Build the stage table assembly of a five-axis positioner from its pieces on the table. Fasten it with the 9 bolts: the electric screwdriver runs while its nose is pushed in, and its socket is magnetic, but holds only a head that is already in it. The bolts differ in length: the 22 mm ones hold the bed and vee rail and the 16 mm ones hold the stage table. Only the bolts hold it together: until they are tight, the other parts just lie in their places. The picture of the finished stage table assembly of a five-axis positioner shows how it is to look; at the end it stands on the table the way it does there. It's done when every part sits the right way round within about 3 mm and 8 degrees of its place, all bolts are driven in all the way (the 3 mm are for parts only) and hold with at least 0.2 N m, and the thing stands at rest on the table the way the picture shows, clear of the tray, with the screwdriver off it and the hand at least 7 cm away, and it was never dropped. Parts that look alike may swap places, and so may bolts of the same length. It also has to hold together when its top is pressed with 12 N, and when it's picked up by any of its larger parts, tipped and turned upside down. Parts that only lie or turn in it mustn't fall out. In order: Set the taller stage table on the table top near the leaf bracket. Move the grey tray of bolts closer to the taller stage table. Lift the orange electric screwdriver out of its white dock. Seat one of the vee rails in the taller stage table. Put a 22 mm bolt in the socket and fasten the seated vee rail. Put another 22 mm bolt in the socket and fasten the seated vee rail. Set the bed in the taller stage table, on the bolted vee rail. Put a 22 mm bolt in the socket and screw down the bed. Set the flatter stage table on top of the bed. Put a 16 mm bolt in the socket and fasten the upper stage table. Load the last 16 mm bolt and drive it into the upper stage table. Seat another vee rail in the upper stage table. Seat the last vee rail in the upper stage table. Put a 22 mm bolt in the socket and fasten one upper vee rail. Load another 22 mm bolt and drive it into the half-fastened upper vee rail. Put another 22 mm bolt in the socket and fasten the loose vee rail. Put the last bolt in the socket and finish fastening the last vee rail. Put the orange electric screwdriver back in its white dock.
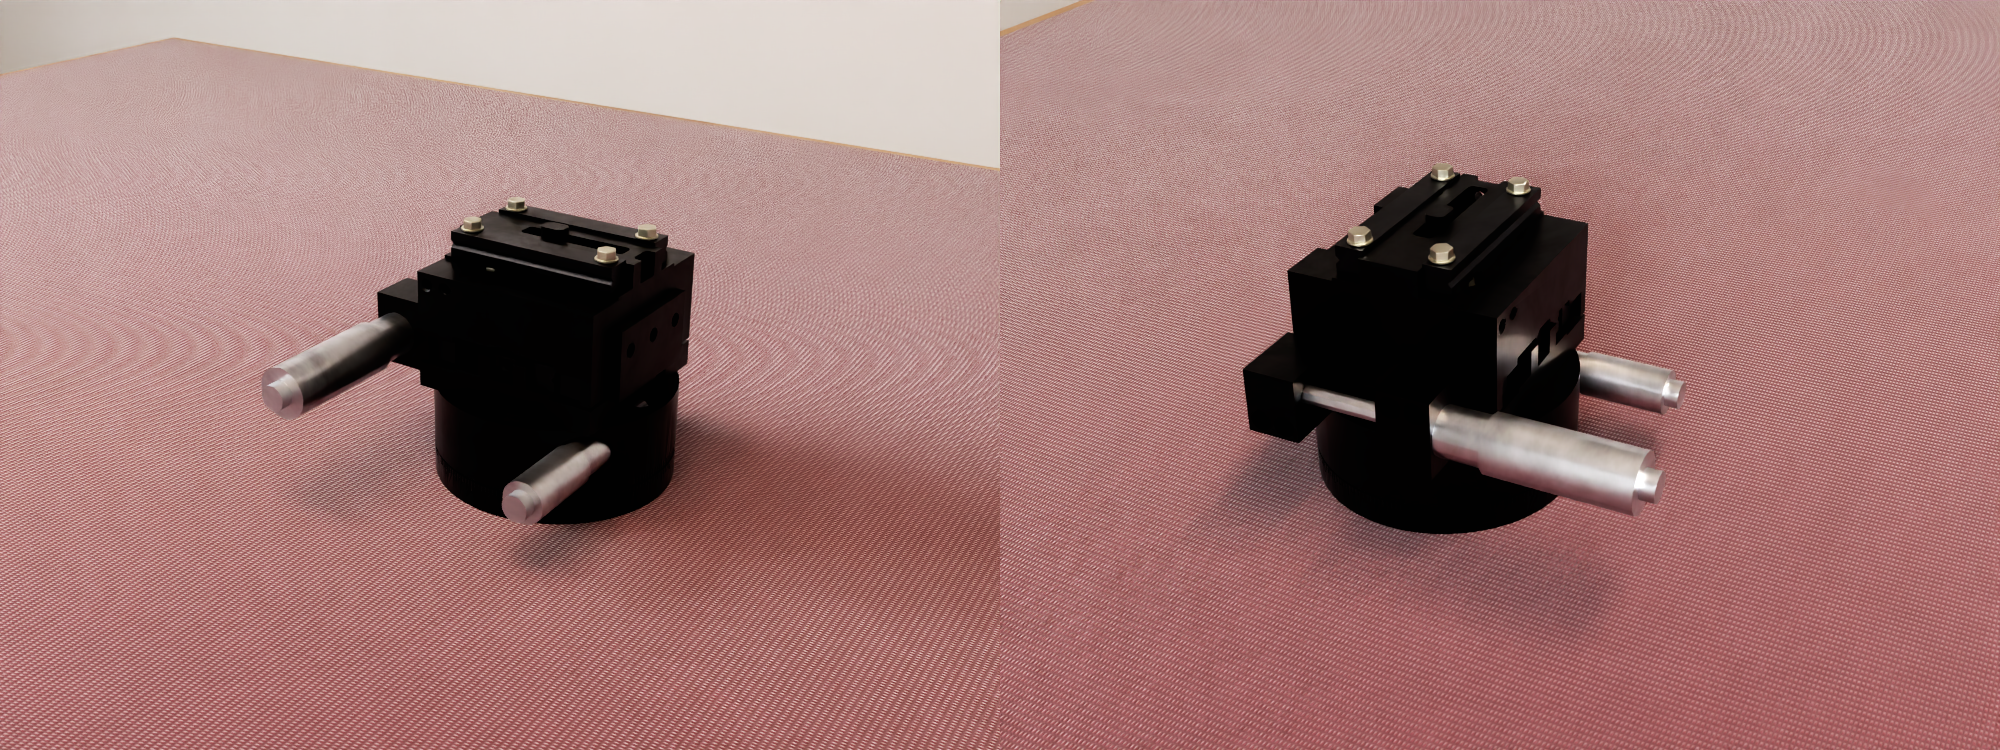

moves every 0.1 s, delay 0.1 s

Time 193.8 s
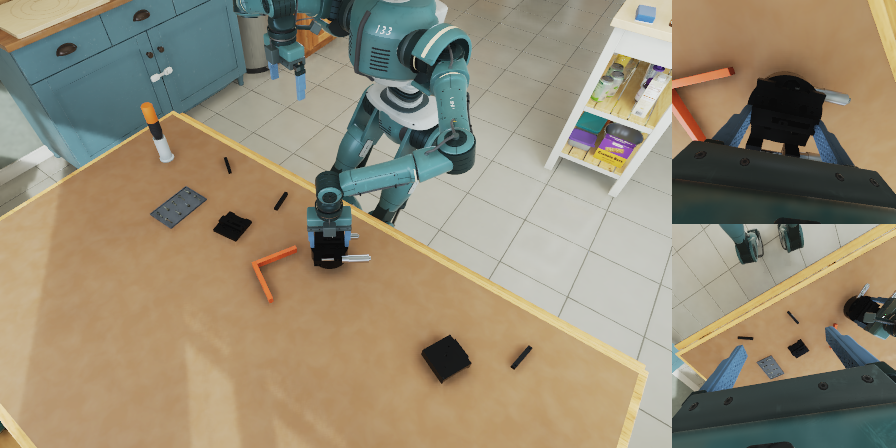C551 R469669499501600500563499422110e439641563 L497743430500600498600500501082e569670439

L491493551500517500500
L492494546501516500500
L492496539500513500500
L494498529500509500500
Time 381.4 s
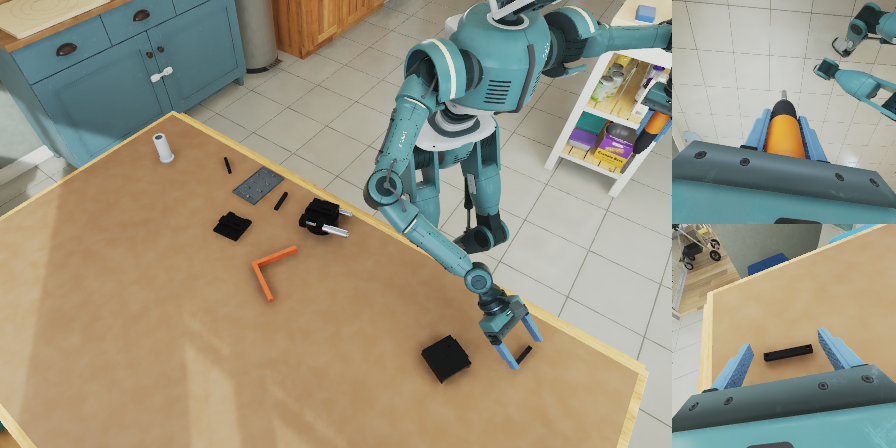C551 R616753354556557439426500433091e529692429 L706690478501600501430500571036e739654543

R499501501508500508500
R497501501513501513500
R496502502518501516500e520472481
R497502503520500518500
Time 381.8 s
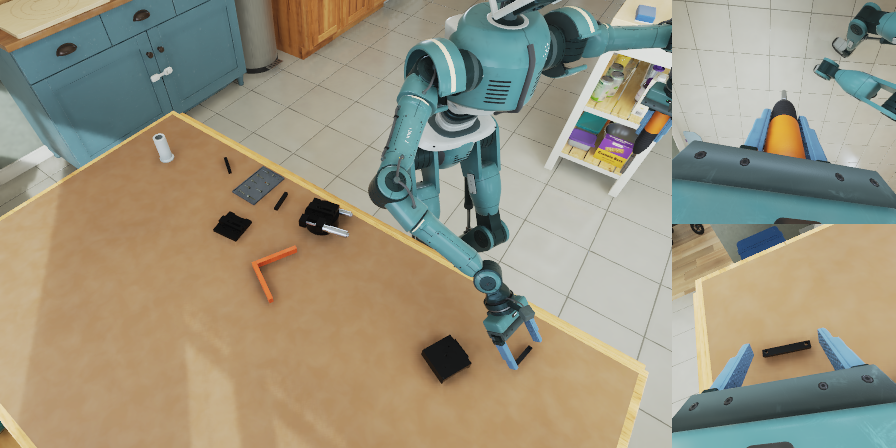C551 R615753354546572448425499433091e532685424 L706690478501600501430500571036e739654543

R498502504520499518500
R499501504518500516500
R499500504514500512500
R499500503510500508500
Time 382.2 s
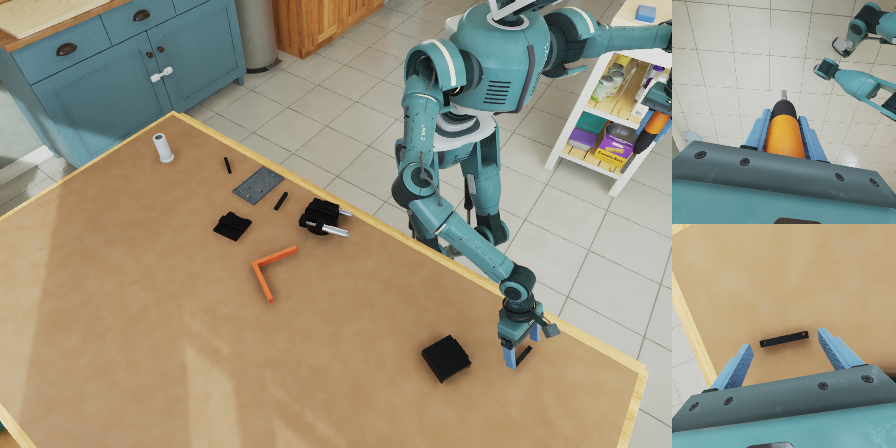C551 R614754356524593473426499433091e547678418 L706690478501600501430500571036e739654543

R499501501506500505500
R500501500504500504500
hold
R500500500501500501500
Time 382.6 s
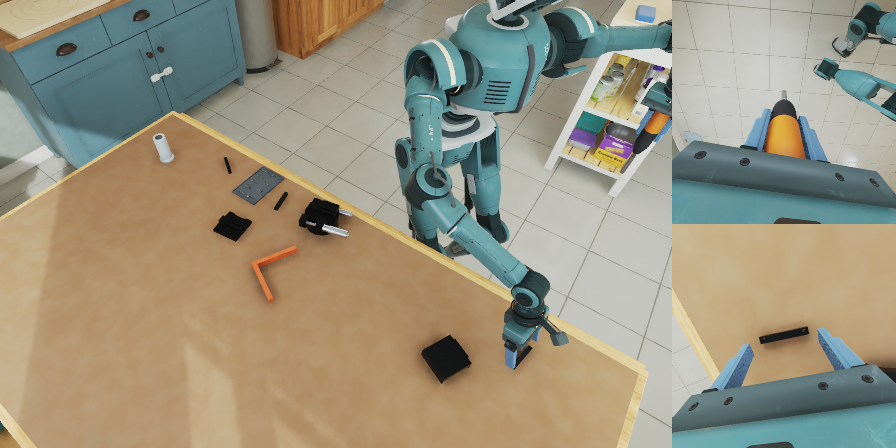C551 R614754356518596479426499432091e552677417 L706690478501600501430500571036e739654543

R499501500501500501500
hold
hold
hold
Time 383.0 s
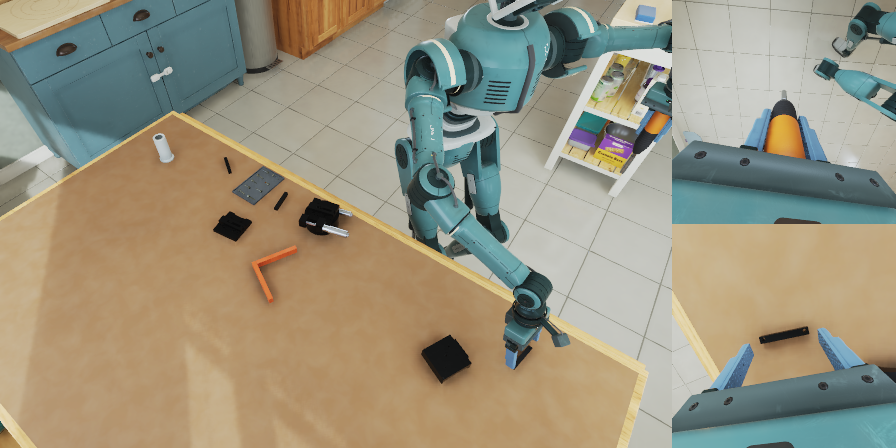C551 R614755356517597480426499432091e553677417 L706690478501600501430500571036e739654543

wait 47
R500504500
R500509500
R500511500
R500509500
